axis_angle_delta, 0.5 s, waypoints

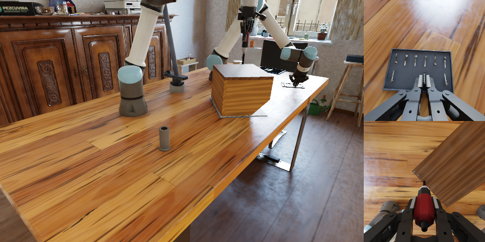R 380 145 359, 0 -1 -100, 4 -100 1, 30. L 579 601 30, -27 48 -84, 87 49 0, 6. Camera 989 -1130 489, -58 69 -43, 76 64 1

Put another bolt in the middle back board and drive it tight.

right position: -0.1 0.0 0.0; rotation: 0.31 -0.63 0.71 0.3; gripper: 2.0
left position: 0.0 0.0 0.0; gripper: 0.0
